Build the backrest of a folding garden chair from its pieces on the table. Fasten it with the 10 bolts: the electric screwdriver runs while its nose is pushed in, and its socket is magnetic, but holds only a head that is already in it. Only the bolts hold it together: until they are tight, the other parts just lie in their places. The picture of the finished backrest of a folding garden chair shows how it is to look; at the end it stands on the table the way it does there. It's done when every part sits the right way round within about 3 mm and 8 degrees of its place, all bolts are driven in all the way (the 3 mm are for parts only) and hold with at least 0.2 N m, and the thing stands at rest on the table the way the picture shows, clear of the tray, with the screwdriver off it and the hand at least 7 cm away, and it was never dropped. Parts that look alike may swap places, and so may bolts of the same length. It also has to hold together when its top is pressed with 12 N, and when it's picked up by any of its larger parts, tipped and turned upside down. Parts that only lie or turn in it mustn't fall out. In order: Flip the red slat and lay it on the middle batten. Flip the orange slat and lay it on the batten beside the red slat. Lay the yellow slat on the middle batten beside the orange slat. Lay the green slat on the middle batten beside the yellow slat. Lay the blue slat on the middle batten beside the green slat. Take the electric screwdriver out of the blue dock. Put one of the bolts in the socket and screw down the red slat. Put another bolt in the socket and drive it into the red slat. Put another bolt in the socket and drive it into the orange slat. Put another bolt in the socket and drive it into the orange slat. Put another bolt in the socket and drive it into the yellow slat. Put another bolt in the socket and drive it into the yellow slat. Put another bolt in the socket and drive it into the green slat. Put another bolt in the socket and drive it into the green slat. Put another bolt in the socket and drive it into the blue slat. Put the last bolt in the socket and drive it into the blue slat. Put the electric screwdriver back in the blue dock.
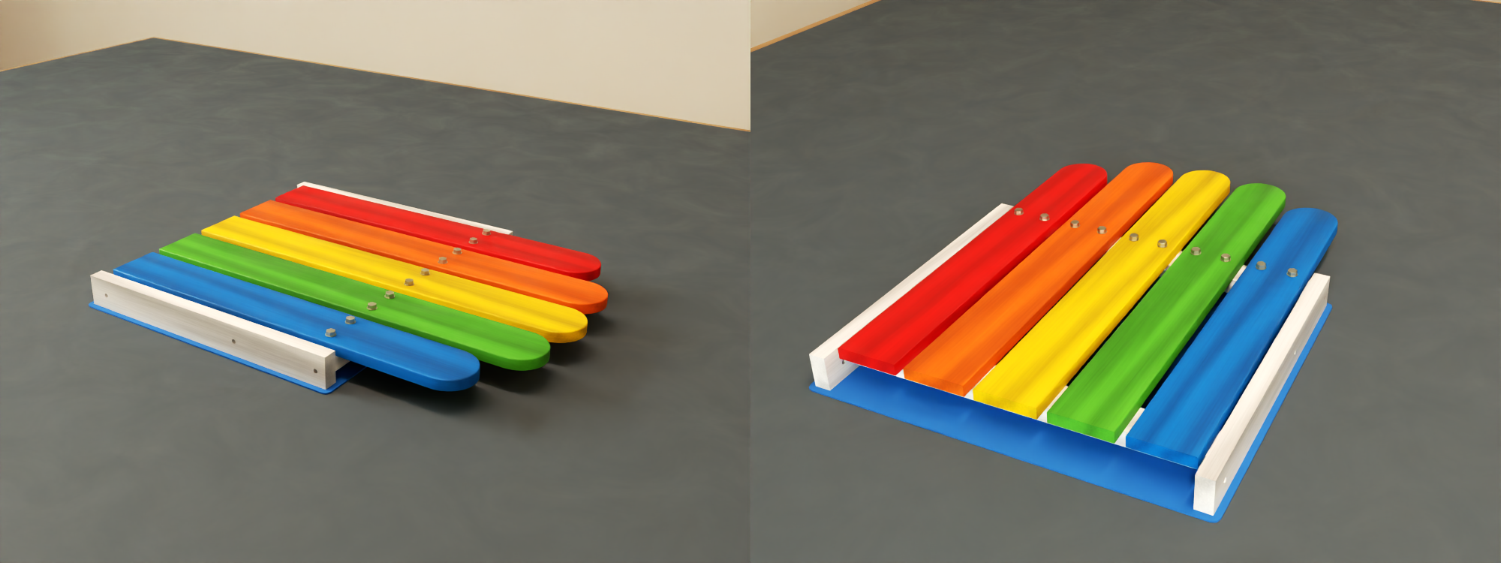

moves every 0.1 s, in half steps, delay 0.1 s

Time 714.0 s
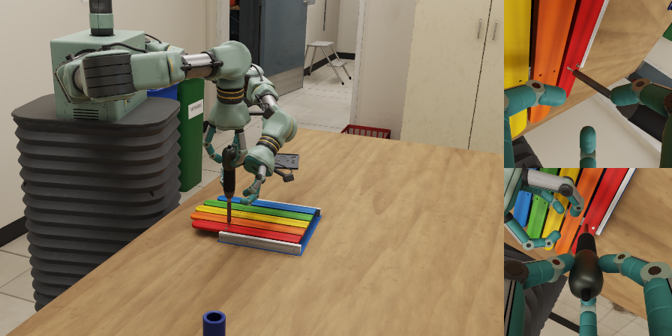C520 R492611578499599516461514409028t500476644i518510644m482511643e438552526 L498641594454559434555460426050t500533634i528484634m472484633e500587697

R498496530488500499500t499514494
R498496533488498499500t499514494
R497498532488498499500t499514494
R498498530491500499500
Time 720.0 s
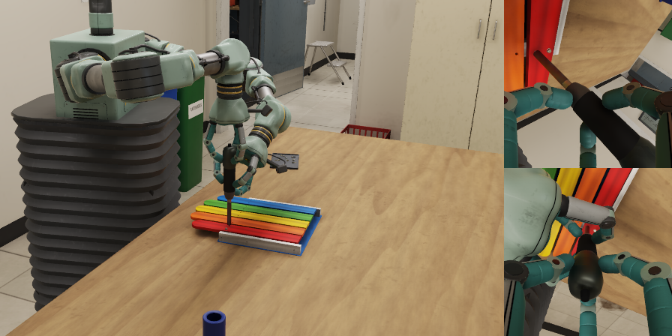C520 R492613587501600500461500408028t500476644i518510643m482511643e449554531 L493633587454560434555460426034t500524633i522487633m479488634e500581692

Rt499514494 Lt500489493i483510488m516509488
Rt499514494
Rt499514494i485490491 Lm514508490
R497508500t499514494 Li484509490m514508491
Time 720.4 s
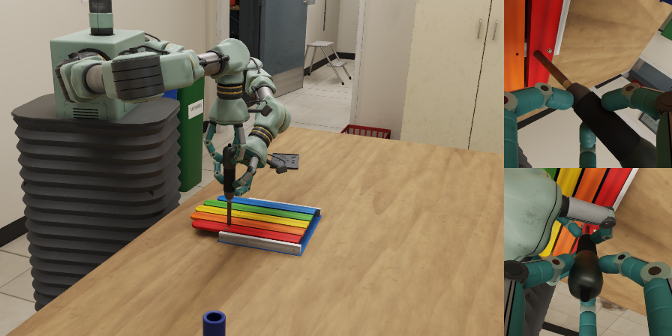C520 R492613587501600500461500408028t500476644i518510643m482510643e449554531 L492633587454560434555461426032t500524632i522488632m481488632e500581692

Rt499514494 L499496502t500491495m513508492
Rt499514494
Rt499514494 Lt500492495i485508491m512508492
Rt499514494 Lm512507492
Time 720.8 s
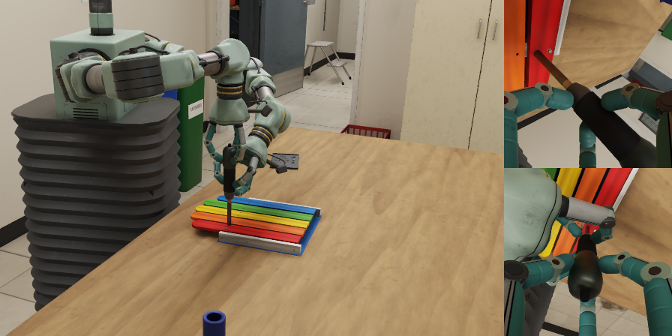C520 R492613587501600500461500408028t500475644i518510643m482510643e449554531 L492633587454560434555461426031t500523632i522488632m481488632e500581692

Rt499514494 L499496502i486508491
R497508500t499514494 L499498502
Rt499514494 Lm511507493
Rt499514494 Lt500493496i486508492
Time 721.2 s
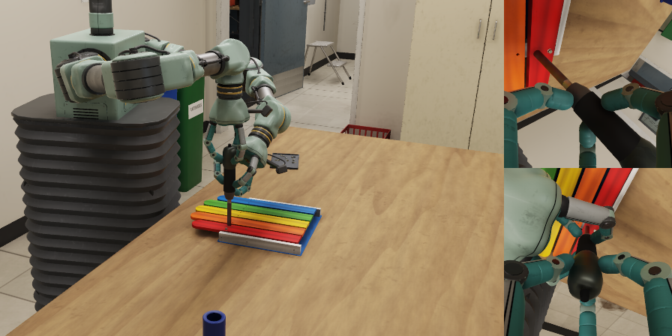C520 R492613586501600500461500408028t500475644i518510643m482510643e449554531 L492633587454560434555461426031t500523632i522488632m481488632e500582692

Rt499514494
R497508500t499514494 L498498499
Rt499514494
Rt499514494
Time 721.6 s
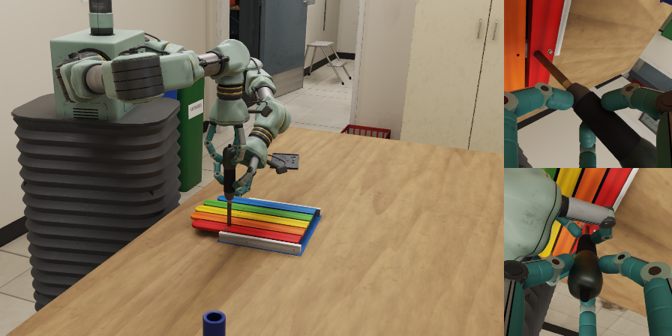C520 R492614586501600500461500408028t500475644i518510643m482510643e449554531 L493634587454560434555461426032t500523632i522488632m480488632e500582692

Rt499514494
R497508500t499514494
Rt499514494
Rt499514494 L497498500i488509492
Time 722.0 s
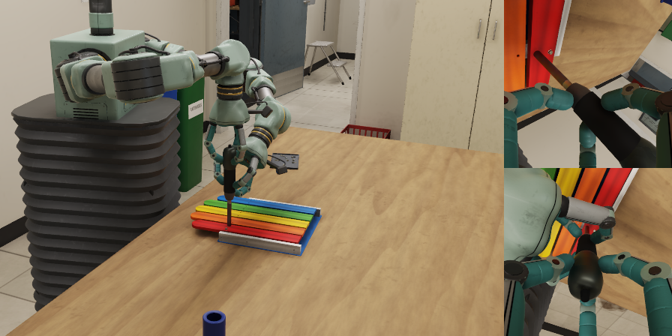C520 R492614586501600500461500408028t500475644i520507643m485513642e449555531 L493634587454560434555461426029t500523632i517489630m480488633e500582692

Rt499514494i481495492m511484492 Li496504498m512508491
Rt499514494 Li496502499m511508492
Ri481495492 L494498501499500502500m510508493
R499506502 Lt500494496i496501500m509509493
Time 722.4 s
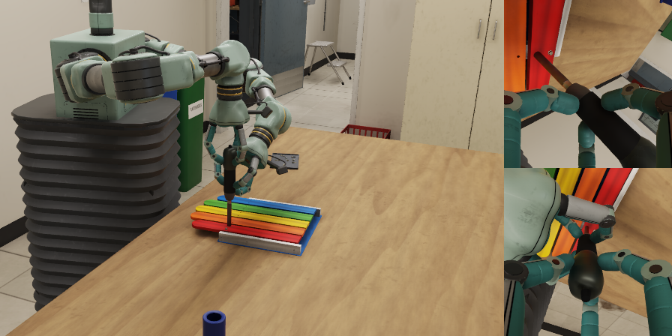C520 R492614586501600500462500408028t500476644i520508643m484512643e449555531 L493634587454560434554460426028t500523632i517491628m481487632e500582692

Rm513485491 Li496500501m508509494
R499508502 Li497499501m507509494
hold
Ri482495492m513484491 L494500501t500495496m506510494
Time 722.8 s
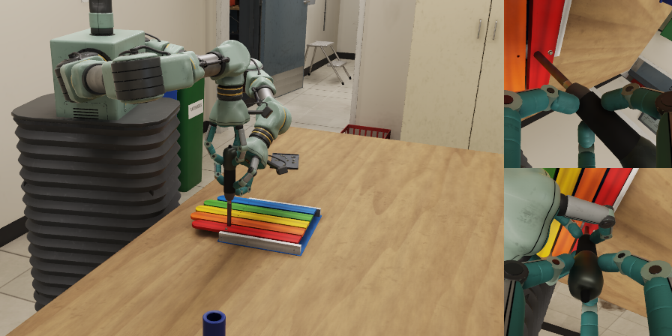C520 R492614586501600500462500408028t500476644i519509643m483512643e449555531 L493634587454559434555460426028t500523632i517492629m481487632e500582692

Li498498502
hold
R496508502 L496500499
Lt500494496m505511494
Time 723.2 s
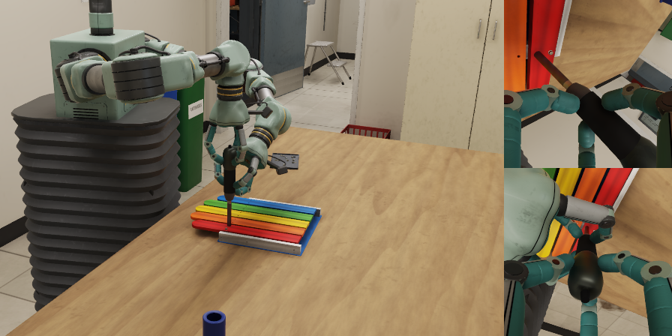C520 R492614586501600500462500408028t500476644i519509643m483512643e449555531 L493634587454559434555460426028t500524632i517492629m481487632e500582692

Rm513484491 Li498497503
Ri482495492
Li499496503m506512493
hold
Ri482496492m513483491 L496500499m505512493
hold
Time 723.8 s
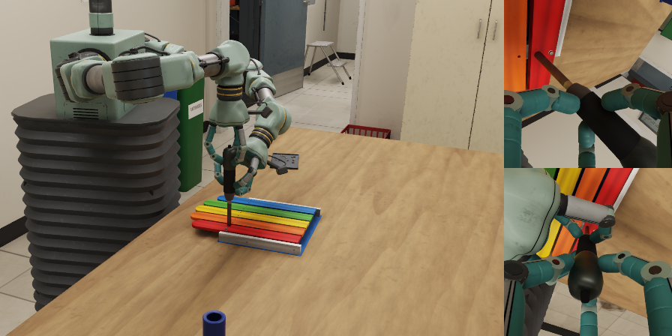C520 R492614586501600499462500408028t500476644i519509643m483512643e449555531 L493634587454559434554460426028t500524632i517492629m481487632e500582692

hold
Lt500494496
hold
Lm506512493
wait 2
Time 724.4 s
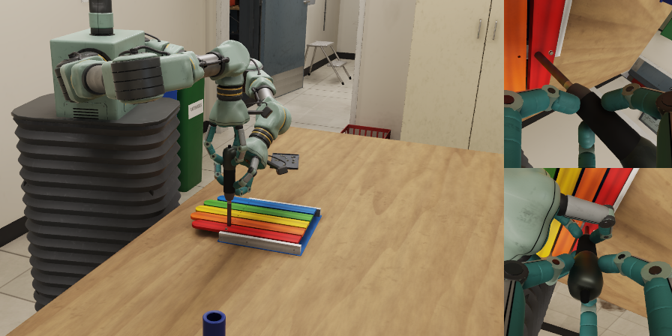C520 R492614586501600500462500408028t500476644i518510643m482511643e449555531 L493634587454559434554460426028t500524632i517492629m481487632e500582692

hold
Li500497503m507510494
R497506500 Lt500497498i499498501m503505497
Lt500501500i499500500m500500501
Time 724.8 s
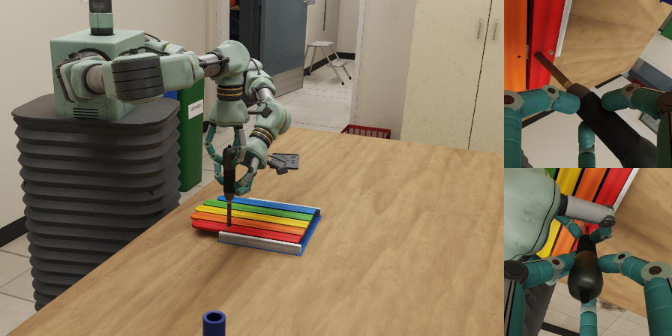C520 R492614586501600500462500408028t500476644i518510643m482511643e449555531 L493634587454559434554460426028t500523632i517492629m481487632e500582692

Ri483496492 L497502500t500502500i501499500m498499500
R499504502 L498504503t500501500i500499500m500501500
R499502502m516485490 L496512502t500501500i502499500m499500500
Ri486494493 L497520500
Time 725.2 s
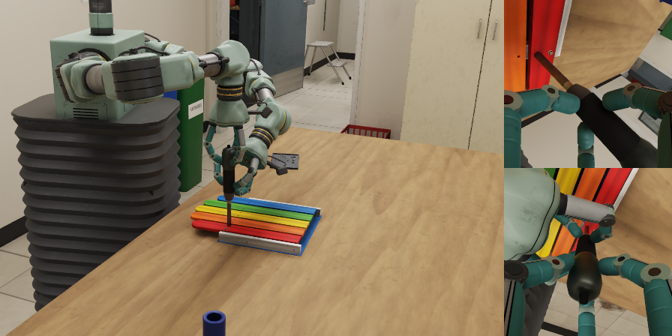C520 R492614586500600500462500408028t500476644i515511642m479509643e449555531 L493634587454559434555460426030t500525632i517492629m480486632e500583692

R497500500i487493493 L495528497t500508501i509494504m491496503
L495532497t500511507i517489515m480491514
Rm518487490 L493532495t500524514i519488515m475488514
L494528498t500525512i522486511m477488509
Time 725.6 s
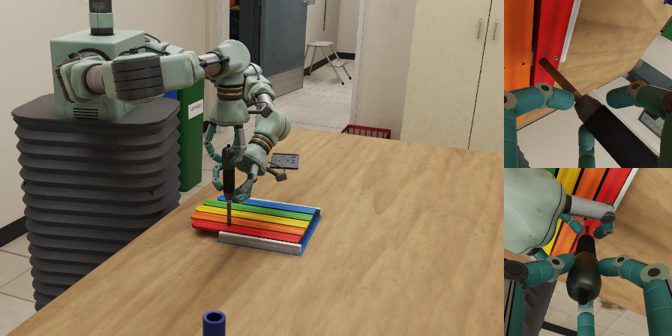C520 R492614586500600500461500408028t500475644i515511642m479509643e449554531 L492640586454559434555460426054t500534636i529484638m467480641e499587690

R497500500t499514494i488493494 L496522499t500521507i519488505m485492503
R497498500t499514494m519488490 L497514500m493496501
R499496502t499514494i488492494 L497508500t500505500
R499492502t499514494i488492493 Lt500503500
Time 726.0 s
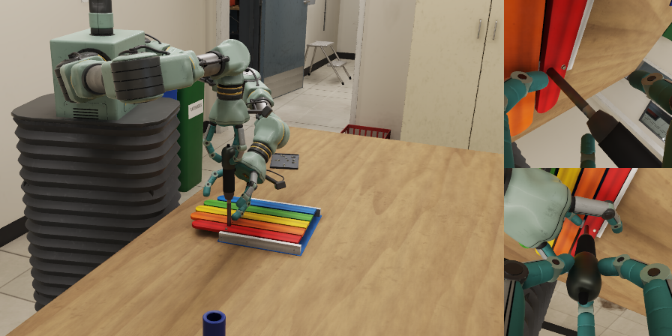C520 R492613586500600500461500408028t500475644i515511643m479509643e449554531 L492644586454559434555460426101t500558647i550471646m448470647e498590689

R499488502t499514494
R497484500t499514494 Lt500498500i499501500
R494474501498500499500t499514494m519488489 L498494506t500493500i495503501m503502500
R491466499t499515494 L501488508t500493500i494503501m504502500
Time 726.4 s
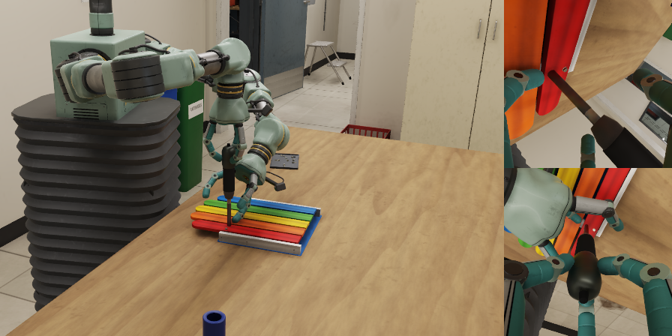C520 R492612586500600499461499408028t500475644i516510643m480510644e449553531 L492644586454559434555461426102t500559647i551471646m448470647e498590690

R488464499t499515494i488492493 L507484517t500490500i489506500m509505500
R490470500t499515494m519488489 L513484526t500492500i490506500m509506500
R494478501t499515493 L518486533i490506496m510506500
Rt499515493 L522488538t500495499i490506490m510506494
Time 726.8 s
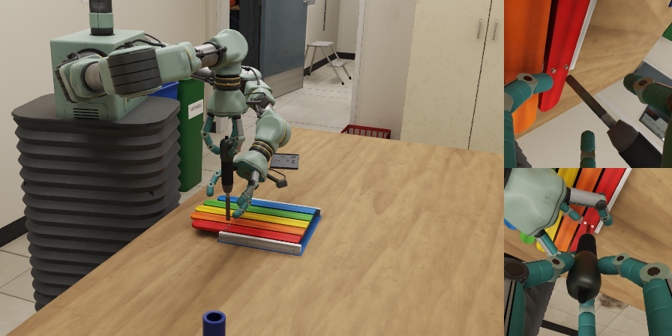C520 R491607585501600499461499408028t500475645i516510643m480510643e447551531 L494642589454559434555460426080t500548647i540477647m457475647e499588693

Rt499515493 L520490534t500490493i490506488m511506490
Rt499515493m519488489 L516492529t500488489i496502494m510505488
Rt499515493 L507492517t500491490i498501495m504502494
Rt499515493 L503494510t500497495i499500498m502501496
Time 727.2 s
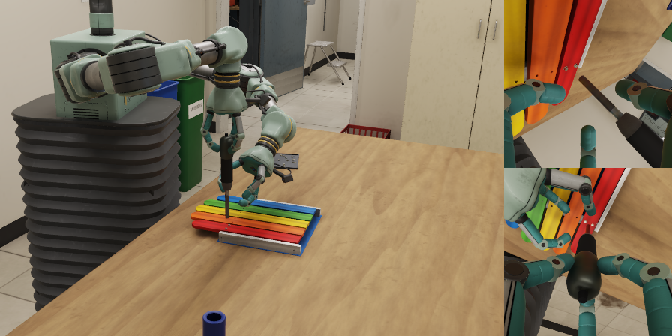C520 R491607585500600499461499408028t500475644i516510643m480510643e447550531 L498641594454559434555460426053t500536638i530483636m471483636e500587697

Rt499515493i488493493
Rt499515493 Lt500500499
Rt499515493 Lt500498499
Rt499515493 Lt500499502i496503498m504503498
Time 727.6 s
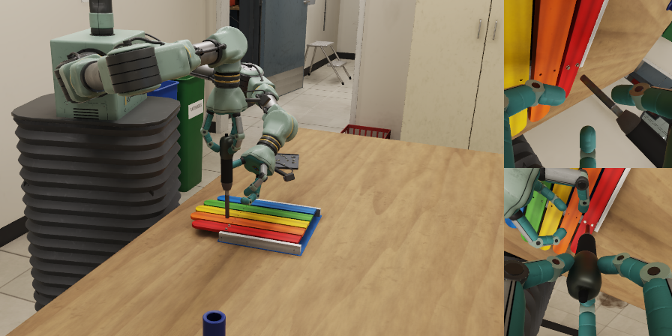C520 R491607585500600499461499408028t500475644i517510643m481510643e447550531 L498641594454559434555461426051t500534635i529483634m471483634e500587697

Rt499515493 Lt500496501i493505497m507504497
Rt499515493m519488488 Lt500501500i501500500m499500500
Rt499515493 Lt500500497i503498501
Rt499515493 Lt500501498
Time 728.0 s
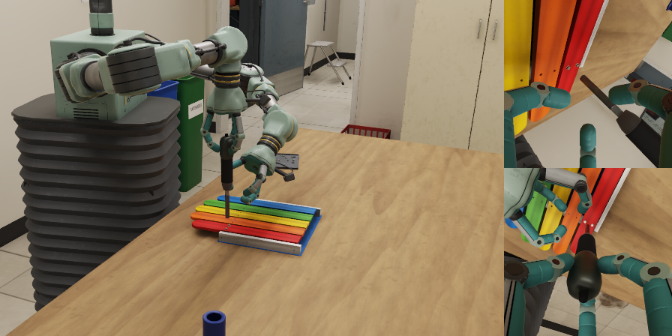C520 R491607585500600499461499408028t500475644i517510643m481510643e447550531 L498641594454559434555461426045t500532636i526486633m474485633e500587697

Rt499515494i488493494m519488489
Rt499515493
Rt499515493
Rt499515493i487493493
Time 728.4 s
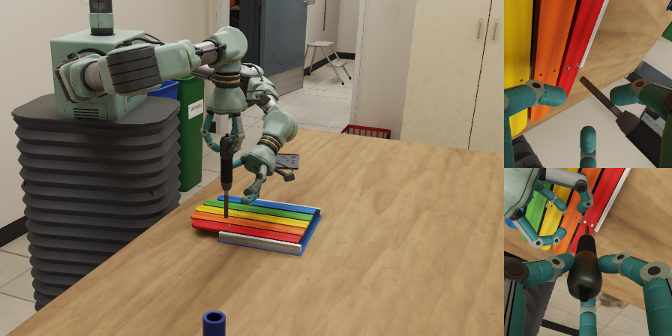C520 R491607585500600499461499408028t500475644i518509643m482511643e447550531 L498641594454559434555461426050t500533634i528484633m471484634e500587697

Rt499515493
Rt499515493m518487489
Rt499515493
Rt499515493
Rt499515493
Rt499515493
Rt499515493
Rt499515493
Rt499515493i487494493
Rt499515493
Rt499515493
Rt499515493
Rt499515493
Rt499515493m518486489
Rt499515493
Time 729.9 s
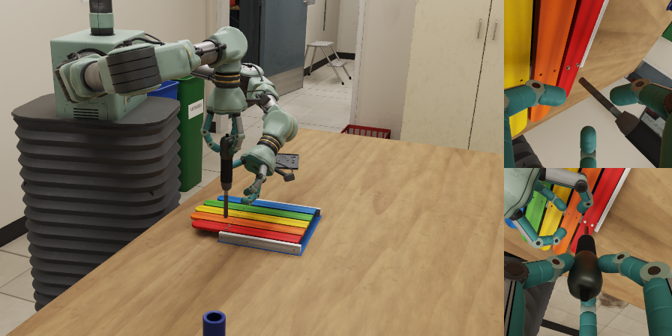C520 R491607585500600499461499408028t500475644i518510643m482511643e447550531 L498641594454559434555461426050t500533634i528484633m471484634e500587697

Rt499515493
Rt499515493
Rt499515493i487494493
Rt499515493
Rt499515493
Rt499515493
Rt499515493
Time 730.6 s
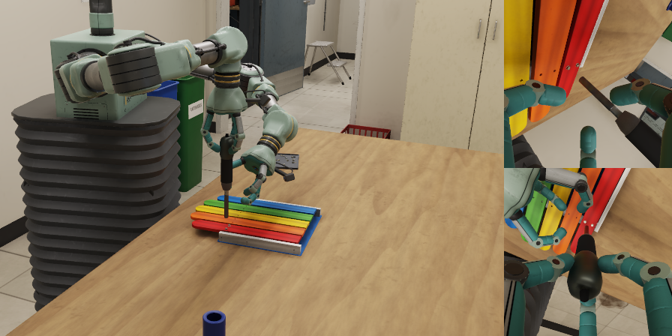C520 R491607585500600499461499408028t500475644i518510643m481511643e447550531 L498641594454559434555461426050t500533634i528484633m471484634e500587697

Rt499515493
Rt499515493
Rt499515493
Rt499515493
Rt499515493
Rt499515493
Rt499515493
Rt499515493
Rt499515493
Rt499515493
Rt499515493
Rt499515493
Rt499515493
Rt499515493
Rt499515493
Rt499515493
Rt499515493
Rt499515493
Rt499515493
Rt499515493
Rt499515493
Rt499515493
Rt499515493
Rt499515493m519486488
Rt499515493
Rt499515493
Rt499515493
Rt499515493
Rt499515493
Rt499515493
Rt499515493
Rt499515493i487495494
Rt499515493
Rt499515493
Rt499515493
Rt499515493
Rt499515493
Rt499515493
Rt499515493
Rt499515493
Rt499515493
Rt499515493
Rt499515493
Rt499515493
Rt499515493
Rt499515493
Rt499515493
Rt499515493
Rt499515493
Rt499515493
Rt499515493
Rt499515493
Rt499515493
Rt499515493
Rt499515493
Rt499515493
Rt499515493
Rt499515493
Rt499515493
Rt499515493
Rt499515493
Rt499515493
Rt499515493
Rt499515493i488494493
Rt499515493
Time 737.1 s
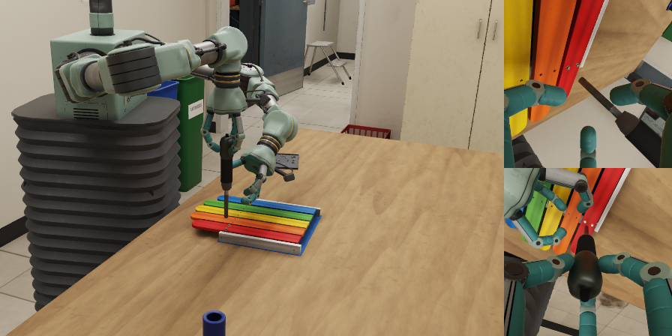C520 R491607585500600499461499408028t500475644i518510643m481511643e447550531 L498641594454559434555461426050t500533634i528484633m471484634e500587697

Rt499515493
Rt499515493i488494494
Rt499515493
Rt499515493
Rt499515493
Rt499515493
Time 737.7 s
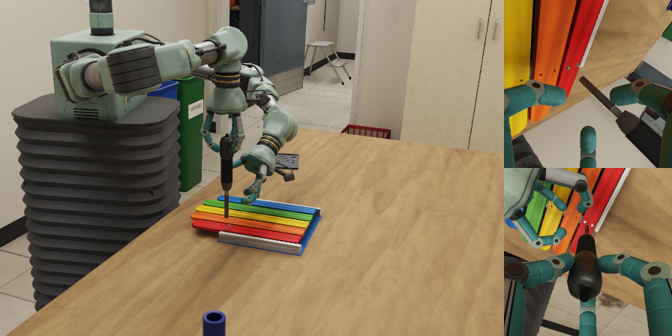C520 R491607585500600499461499408028t500475644i518510643m481511643e447550531 L498641594454559434555461426050t500533634i528484633m471484634e500587697

Rt499515493
Rt499515493
Rt499515493
Rt499515493
Rt499515493
Rt499515493
Rt499515493
Rt499515493
Rt499515493
Rt499515493
Rt499515493
Rt499515493
Rt499515493
Rt499515493
Rt499515493
Rt499515493i488495494
Rt499515493
Rt499515493
Rt499515493
Rt499515493
Rt499515493
Rt499515493
Rt499515493
Rt499515493
Rt499515493
Rt499515493
Rt499515493
Rt499515493
Rt499515493
Rt499515493
Rt499515493
Rt499515493
Rt499515493
Rt499515493
Rt499515493
Rt499515493
Rt499515493
Rt499515493
Rt499515493
Rt499515493
Rt499515493
Rt499515493
Rt499515493
Rt499515493
Rt499515493
Rt499515493
Rt499515493
Rt499515493
Rt499515493
Rt499515493
Rt499515493
Rt499515493
R495496504t499515493 L497496505
R487496505502502501500t499515493 L496492512498500499500
R481496506t499515493 L500488524500498500500t500499499i499500500m501500500
R482496504t499515493 L509484543503494502500t500497499i496502499m504502499
R489494505t499515493 L519482560511488505500t500495498i493504497m507504497
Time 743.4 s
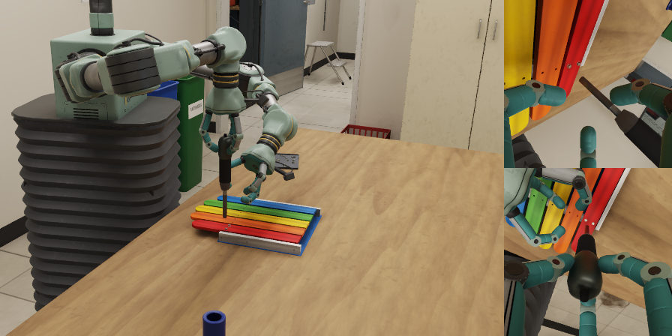C520 R489607586500600500461500408028t500475644i518510643m481511643e446551530 L498640597454559433555460427049t500532633i528484633m472484634e501586701

Rt499515493 L527480583519480511500t500492497i489507495m511506495
R498494506t499515493 L530478600528474515500t500493496i491506494m510505494e512438573
R504490515502504501500t499515493e511498508 L528478613536466518500t500490496i489507494m512507494
R510482527503510500500t499515493 L527480617542460520500t500501502i504498503m496498503
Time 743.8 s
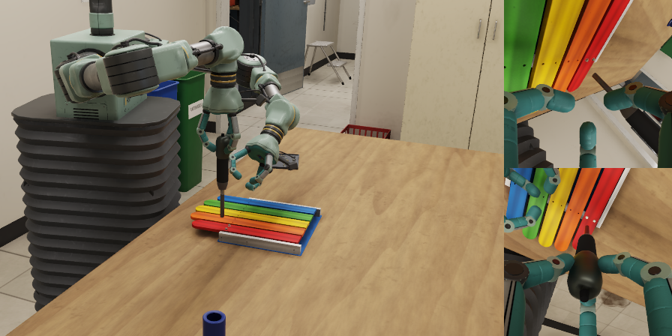C520 R488607586500600500460500408028t500475644i518510643m481511643e446552531 L503637611459564436567474431027t500524630i517490628m483490628e503576714

R521466542504518501500t499515493 L526480619542454520500i506496505
R530464558504526501500t499515493 L528490623542452520500t500504503i505496505m494497505
R541454573506534502500t499515493 L527492625542452517500t500500501i502499502m498499502
R549448586508538503500t499515493 L528492626542450517500t500498500i501500501m499500501
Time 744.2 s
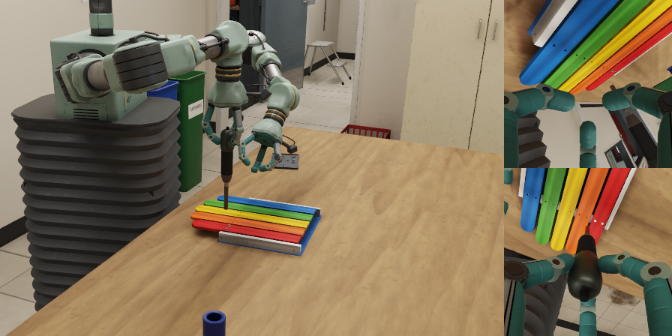C520 R493602594499600502450502414028t500475644i518510643m481511643e454548537 L509635633467575443586499449033t500525632i521488632m479488632e502561728

R552446596509542501500t499515493 L526494626540448516500t500496499i497502499m503501499
R550448602509542504500t499515493 L524498625537446514500t500494498i494503497m506503497
R552452606509544504500t499515493 L524500625535446513500t500492496i490506494m510506494e475458559
R554454607509544504500t499515493 L527504625535444510500t500493497i491505495m509505495e475480563
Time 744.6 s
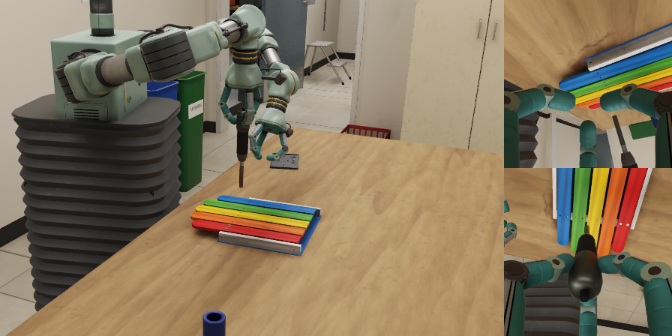C520 R502593611498600508429504429028t500475644i518510643m481511643e466544550 L514635655476585453597517482024t500520631i517490631m482490631e497549739

R556462608509544504500t499515493 L529508621533442509500t500491496i489506493m511506493e476500569
R558468608508544506500t499515493 L529512619531442508500t500495499i494503498m506503498e476512569
R558474608510546507500t499515493 L527510617530440506500t500495499i495503499m505503499e476518569
R558478605510546507500t499515493 L525514616529440504500t500499501i499500502m501501502e473526569
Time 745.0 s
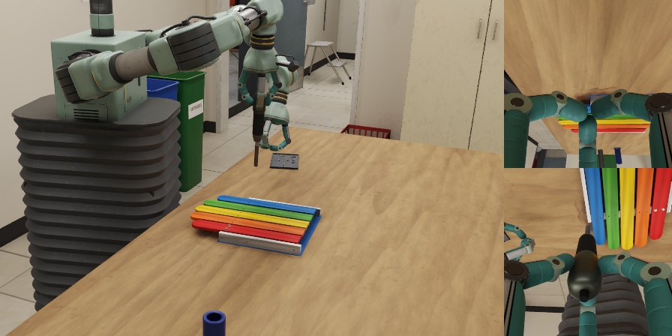C520 R513587630497599513413504452028t500475644i518510643m481511643e477542567 L520637678486592464595522520003t500511627i508496625m492495626e492550752

R556482604510546507500t499515493 L525518616528440503500t500499502i500499503m500500502e471532568
R555484603510544507500t499515493 L527522617524440500500t500505505i506496506m495497506e472530561
R550488595507540507500t499515493 L525524616523438499500t500504504i505497505e471530558
R542492579507534507500t499515493 L525526616522438496500i504498504
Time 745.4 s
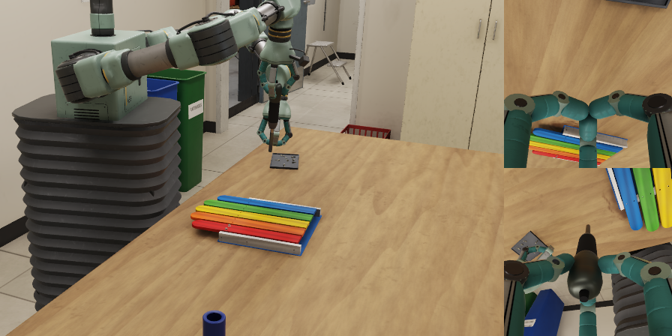C520 R523584649496598520402501478028t500475644i518510643m482511643e484543586 L526641699496597476580517557007t500512631i510494630m490494630e486555765

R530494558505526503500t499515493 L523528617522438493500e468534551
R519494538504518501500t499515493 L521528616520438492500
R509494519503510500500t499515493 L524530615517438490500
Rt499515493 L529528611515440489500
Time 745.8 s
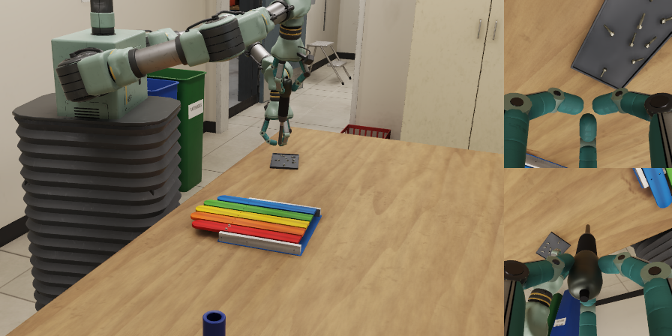C520 R529584660497597523400498493028t500475644i518510643m482511643e486543596 L530647721506599489553506585012t500514632i512493633m488493632e480560774

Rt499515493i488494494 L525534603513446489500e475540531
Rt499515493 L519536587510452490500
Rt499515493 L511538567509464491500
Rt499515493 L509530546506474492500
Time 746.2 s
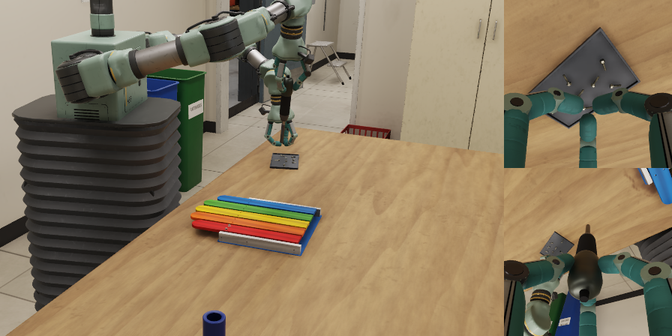C520 R530584661497597523400498494028t500475644i518510643m482511643e485544596 L535654739514599499522498598012t500514632i512493633m488493632e475566779

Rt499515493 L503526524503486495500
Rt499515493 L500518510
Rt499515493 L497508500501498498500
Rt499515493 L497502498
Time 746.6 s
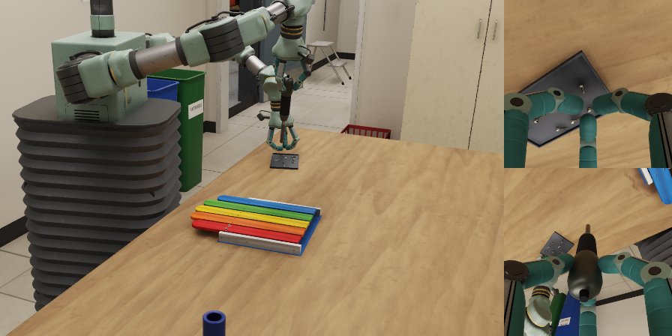C520 R530584661497597523400498494028t500475644i518510643m482511643e485544596 L536659744517599502513495599012t500514632i512493633m488493632e475568780

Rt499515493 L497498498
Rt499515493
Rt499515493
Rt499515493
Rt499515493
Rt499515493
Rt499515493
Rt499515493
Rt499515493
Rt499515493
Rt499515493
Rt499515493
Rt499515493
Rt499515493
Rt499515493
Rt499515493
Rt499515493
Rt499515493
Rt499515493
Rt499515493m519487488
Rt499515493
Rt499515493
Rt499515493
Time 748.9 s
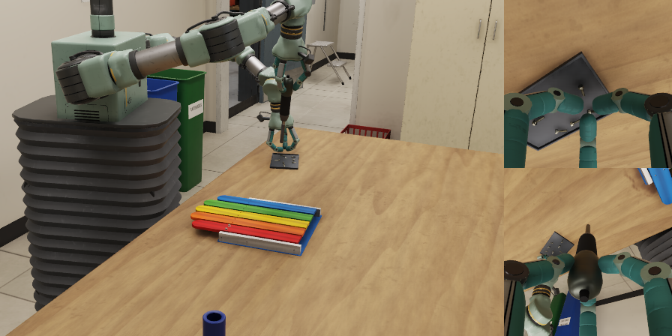C520 R530584661497597523400498494028t500475644i518510643m482511643e485544596 L536659744517598503513495599012t500514632i512493633m488493632e475568780

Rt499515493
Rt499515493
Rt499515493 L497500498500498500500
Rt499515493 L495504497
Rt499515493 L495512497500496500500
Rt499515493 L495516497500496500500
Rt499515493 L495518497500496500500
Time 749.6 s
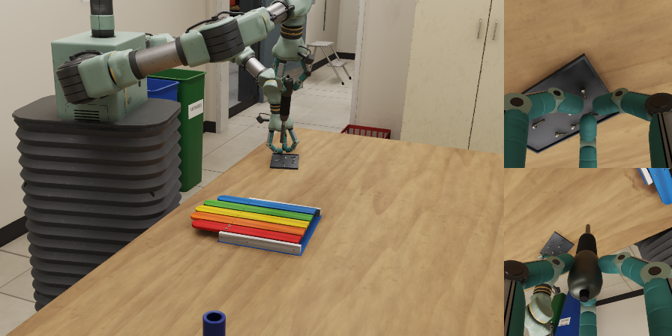C520 R530584661497597523400498494028t500475644i518510643m482511643e485544596 L536661744517599503511495599012t500514632i512493633m488493632e475569779

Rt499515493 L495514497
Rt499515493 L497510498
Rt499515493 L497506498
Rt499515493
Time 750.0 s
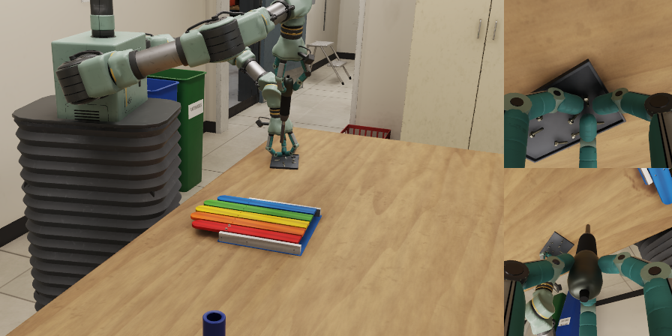C520 R530584661497597523400498494028t500475644i518510643m482511643e485544596 L536664744517599503510495599012t500514632i512493633m488493632e476571779

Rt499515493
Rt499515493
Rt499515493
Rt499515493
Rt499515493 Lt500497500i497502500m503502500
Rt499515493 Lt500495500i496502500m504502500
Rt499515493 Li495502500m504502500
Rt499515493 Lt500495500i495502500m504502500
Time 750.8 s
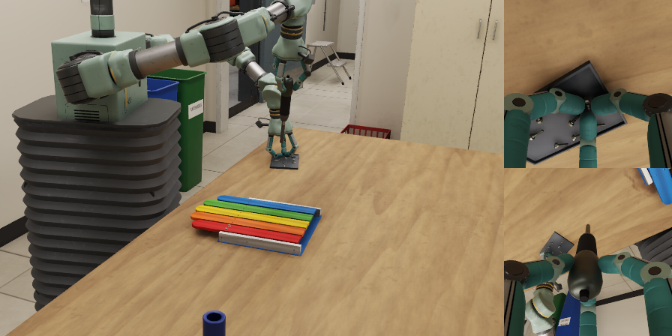C520 R530584661497597523400498494028t500475644i518510643m482511643e485544596 L536664744517599503510495599006t500510632i510495633m490494633e476571779

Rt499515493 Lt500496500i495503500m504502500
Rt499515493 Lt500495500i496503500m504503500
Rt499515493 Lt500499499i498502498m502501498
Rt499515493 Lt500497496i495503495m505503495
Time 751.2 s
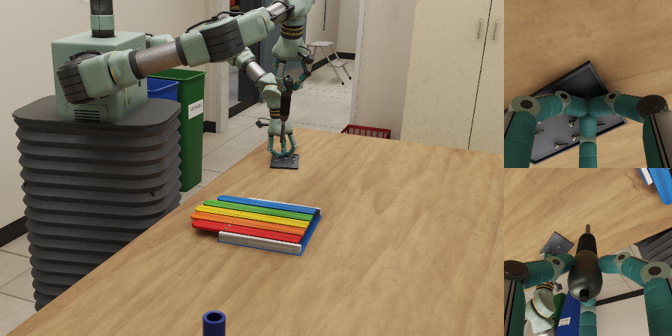C520 R530584661497597523400498494028t500475644i518510643m482511643e485544596 L536664744517599503510495599000t500507634i506496634m493496634e476571779

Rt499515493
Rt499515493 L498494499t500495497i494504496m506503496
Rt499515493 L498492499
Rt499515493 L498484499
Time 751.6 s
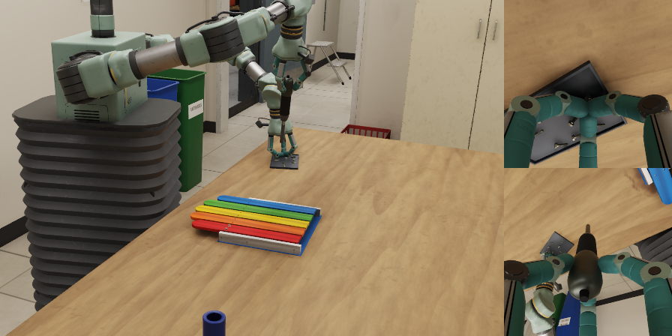C520 R530584661497597523400498494028t500475644i518510643m482511643e485544596 L536664744517599503510495599000t500508633i506496633m493496633e476571779

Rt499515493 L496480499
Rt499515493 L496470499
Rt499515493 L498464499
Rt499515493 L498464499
